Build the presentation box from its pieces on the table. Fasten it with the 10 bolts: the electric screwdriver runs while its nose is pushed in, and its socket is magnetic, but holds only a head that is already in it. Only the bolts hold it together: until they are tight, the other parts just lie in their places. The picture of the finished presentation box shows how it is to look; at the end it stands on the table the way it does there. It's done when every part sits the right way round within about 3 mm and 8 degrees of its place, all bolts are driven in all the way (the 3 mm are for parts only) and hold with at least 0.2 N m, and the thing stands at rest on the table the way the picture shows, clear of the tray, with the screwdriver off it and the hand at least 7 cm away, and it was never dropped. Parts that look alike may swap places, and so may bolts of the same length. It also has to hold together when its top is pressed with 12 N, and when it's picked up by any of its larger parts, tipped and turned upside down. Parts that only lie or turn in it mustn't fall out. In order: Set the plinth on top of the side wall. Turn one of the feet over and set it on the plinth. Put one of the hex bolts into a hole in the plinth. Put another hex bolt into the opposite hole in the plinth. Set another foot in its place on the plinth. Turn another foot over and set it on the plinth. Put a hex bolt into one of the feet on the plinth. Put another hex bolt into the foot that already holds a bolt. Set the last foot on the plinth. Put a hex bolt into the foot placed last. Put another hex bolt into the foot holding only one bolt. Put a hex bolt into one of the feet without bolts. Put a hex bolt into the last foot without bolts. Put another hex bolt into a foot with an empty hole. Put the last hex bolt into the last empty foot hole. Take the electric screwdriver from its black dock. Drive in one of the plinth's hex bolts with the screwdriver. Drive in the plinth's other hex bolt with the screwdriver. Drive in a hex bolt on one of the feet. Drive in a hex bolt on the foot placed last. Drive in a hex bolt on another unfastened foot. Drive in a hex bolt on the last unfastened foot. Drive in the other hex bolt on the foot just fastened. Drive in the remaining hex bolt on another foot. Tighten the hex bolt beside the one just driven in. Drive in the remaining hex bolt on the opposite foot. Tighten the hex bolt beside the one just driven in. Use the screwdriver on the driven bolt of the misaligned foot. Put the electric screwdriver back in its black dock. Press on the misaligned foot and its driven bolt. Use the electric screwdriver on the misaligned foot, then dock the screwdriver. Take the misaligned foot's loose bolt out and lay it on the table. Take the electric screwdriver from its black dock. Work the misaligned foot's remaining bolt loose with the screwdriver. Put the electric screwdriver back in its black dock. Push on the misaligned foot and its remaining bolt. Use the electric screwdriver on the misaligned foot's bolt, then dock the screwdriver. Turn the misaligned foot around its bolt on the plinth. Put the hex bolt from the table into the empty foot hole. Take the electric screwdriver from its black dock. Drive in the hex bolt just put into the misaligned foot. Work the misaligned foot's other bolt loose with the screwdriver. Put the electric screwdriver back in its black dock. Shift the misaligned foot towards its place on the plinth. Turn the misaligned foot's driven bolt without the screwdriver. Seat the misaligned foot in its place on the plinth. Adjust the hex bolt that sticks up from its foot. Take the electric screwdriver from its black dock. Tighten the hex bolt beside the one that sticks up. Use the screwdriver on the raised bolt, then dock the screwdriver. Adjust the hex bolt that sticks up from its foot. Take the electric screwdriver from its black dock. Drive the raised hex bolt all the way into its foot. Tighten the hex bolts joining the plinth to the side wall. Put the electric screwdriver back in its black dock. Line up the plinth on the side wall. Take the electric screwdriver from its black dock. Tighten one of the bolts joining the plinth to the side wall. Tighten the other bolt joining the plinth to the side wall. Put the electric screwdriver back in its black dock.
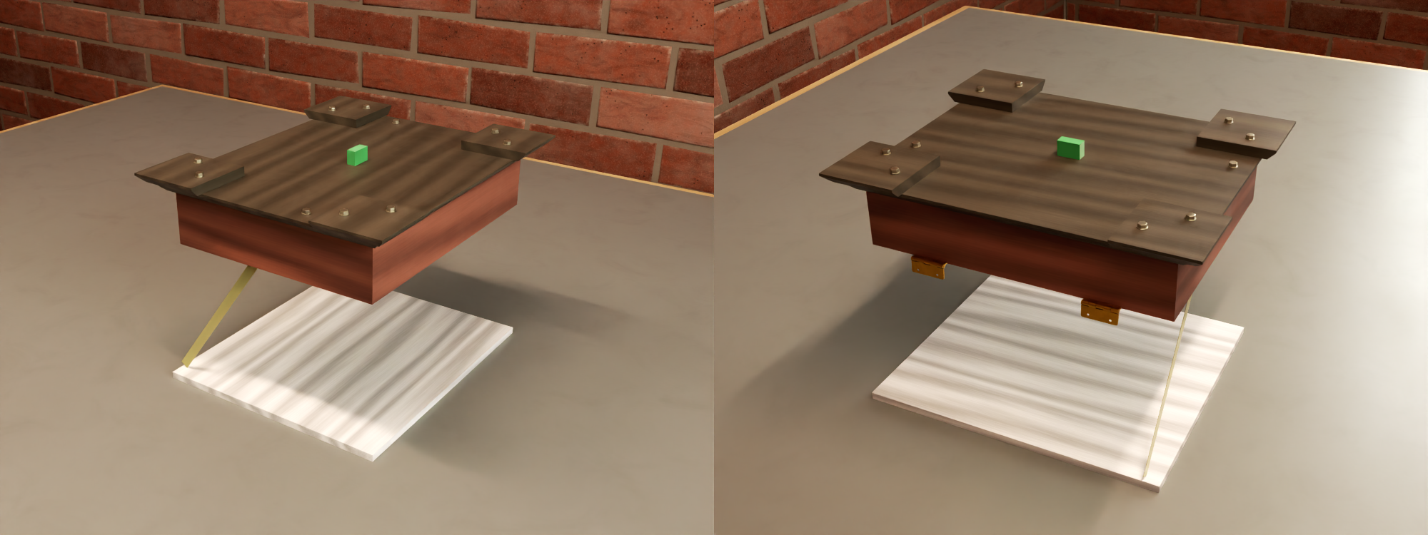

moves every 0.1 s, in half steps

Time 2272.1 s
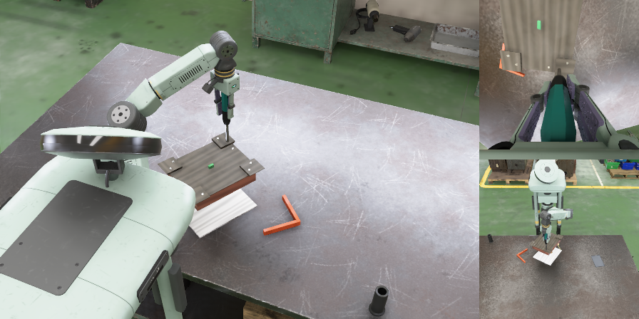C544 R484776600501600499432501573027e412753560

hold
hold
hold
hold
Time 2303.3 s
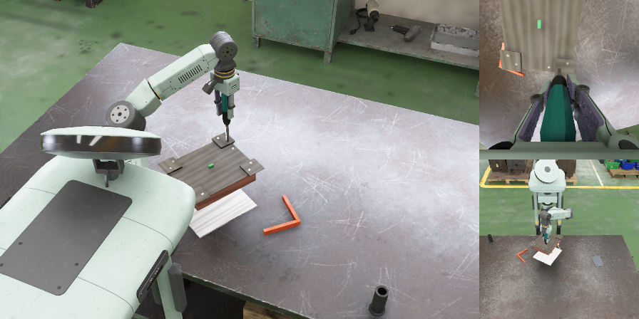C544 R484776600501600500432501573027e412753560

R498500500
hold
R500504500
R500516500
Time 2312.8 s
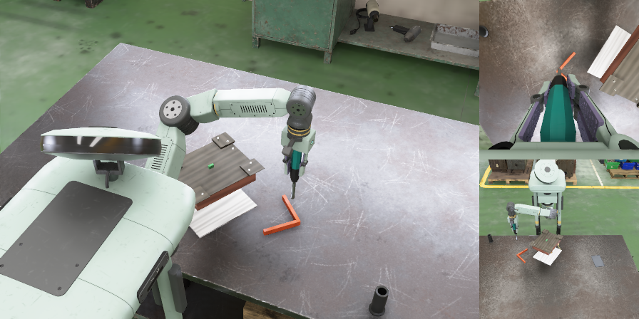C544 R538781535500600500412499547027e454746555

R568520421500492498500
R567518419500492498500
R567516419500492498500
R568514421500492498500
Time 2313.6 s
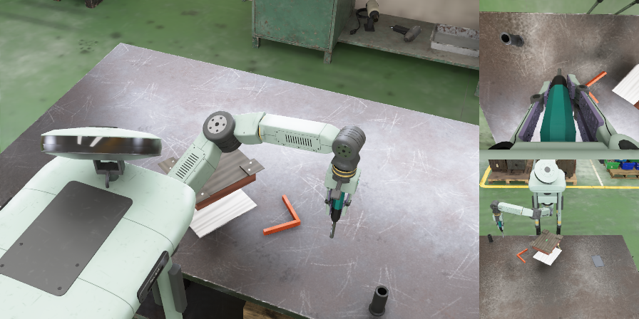C544 R566788503499600500407499537027e486748538

R569514419500490498500
R568514421502490498500
R568514421502488498500
R568516421500488498500
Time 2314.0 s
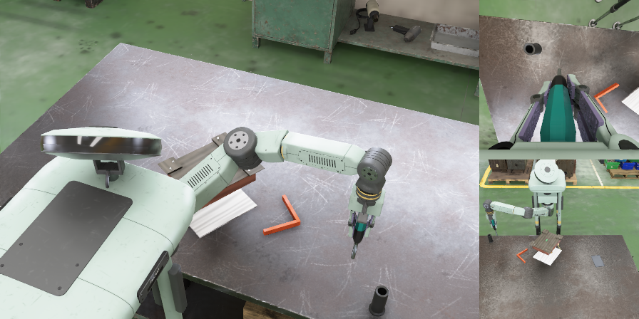C544 R580792486499600500405499530027e500750523

R568516421500486498500
R563514428500484498500
R555510440500482498500
R541506456500482498500
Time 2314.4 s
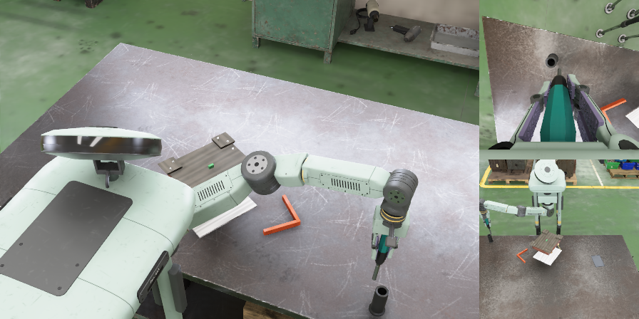C544 R591795472499600500402499520027e512755504

R527504471500484498500
R517502483502488498500
R509500490
hold
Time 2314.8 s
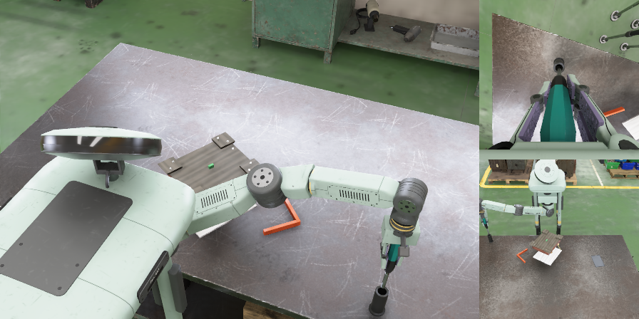C544 R596796466500600501401500511027e514756496

hold
R500498502
hold
hold
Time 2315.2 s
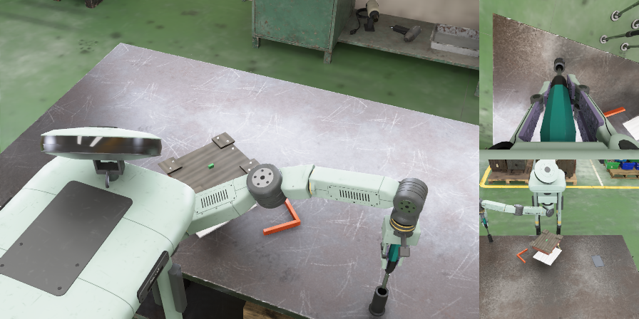C544 R597796466500600501401500511027e514757496

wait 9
R500500500
R500504500
R500510500
R500518500
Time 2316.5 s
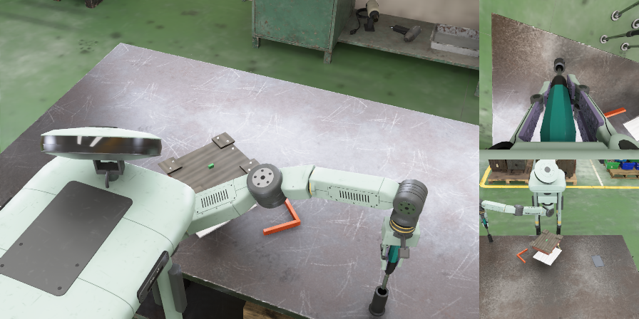C544 R597797466500600501401500511027e514757496

R500528498498498498500
R500538498
R498544500500500500500
R500548500
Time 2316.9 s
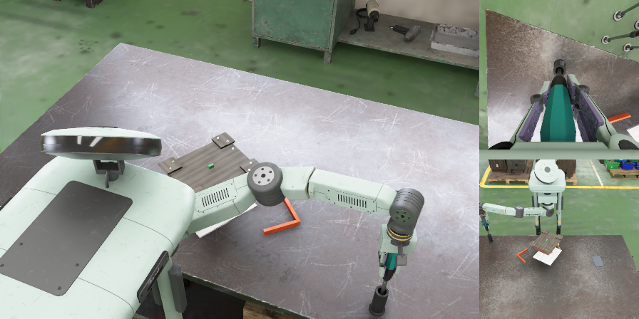C544 R597805466501600500401501510027e514760501

R500548500
R500550500
R498544500
R498540498
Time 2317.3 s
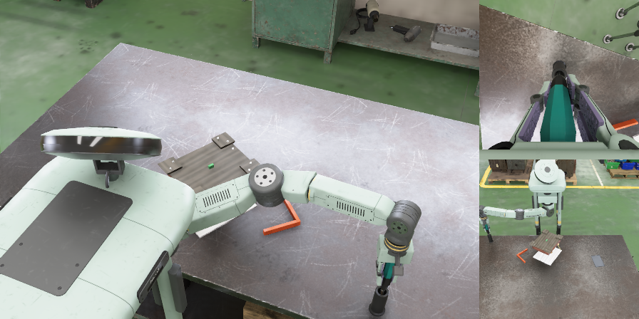C544 R596816466501600500401500510027e515764504

R500528500
R500516500
R500506500
hold
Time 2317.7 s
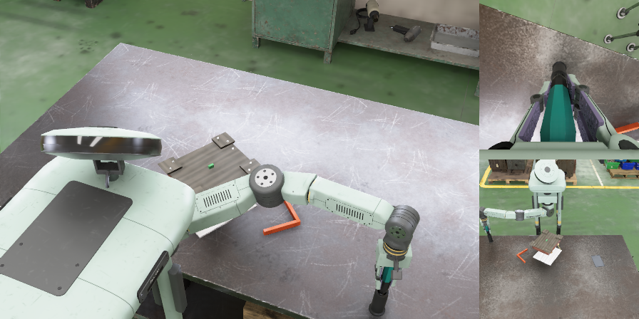C544 R596820466501600500401501510027e515766505

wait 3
R500500500
R500502500
R500506500
R500508500
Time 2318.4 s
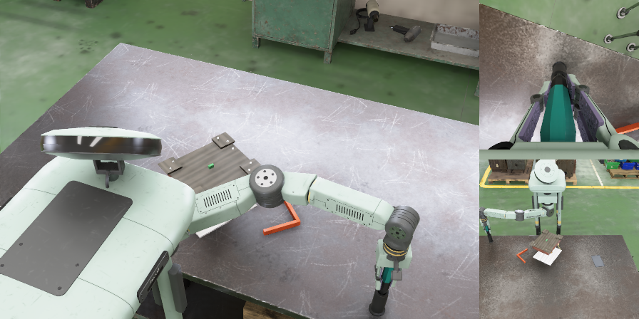C544 R596820466501600500401501510027e515766505

R500508500
R500508500
R500508500
R498508500
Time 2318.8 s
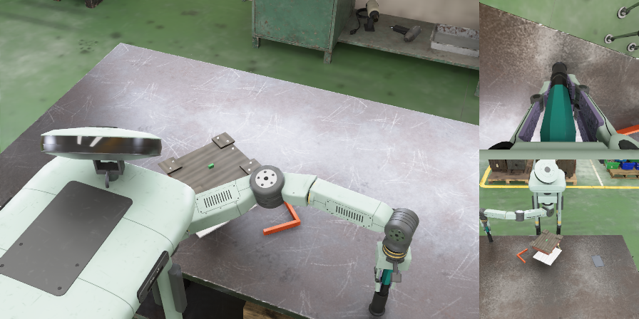C544 R596823466500600500401500510027e515767505

R500506500
R500504500
R500498500
hold
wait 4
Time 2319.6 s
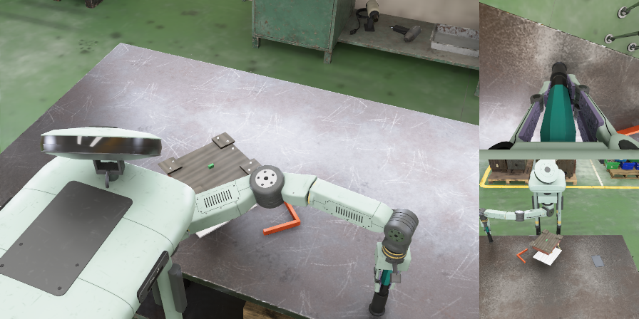C544 R596823466501600500401500510027e515768506

R500498500500500500517
R500500500
hold
hold
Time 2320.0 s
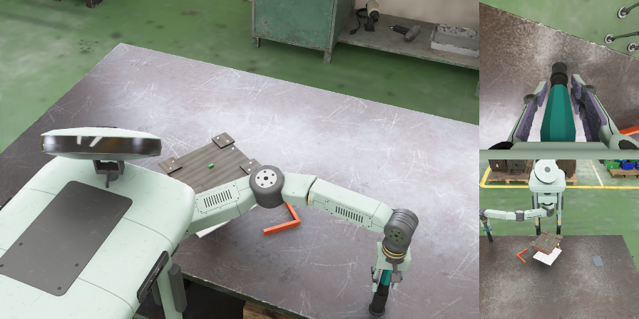C544 R596823466501600500401501510045e515768506

hold
R500496500
R500488500
R500474500
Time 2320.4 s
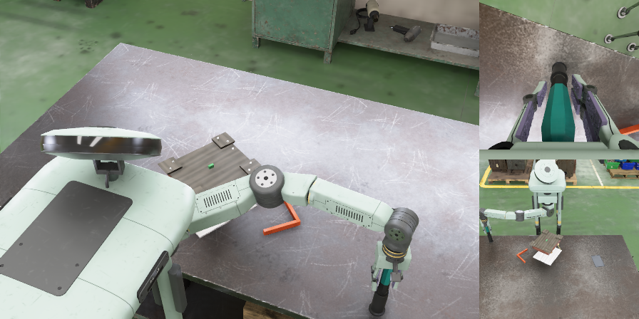C544 R596822466500600500401500510044e515767506

R500458500
R500444500
R500436498
R500430500
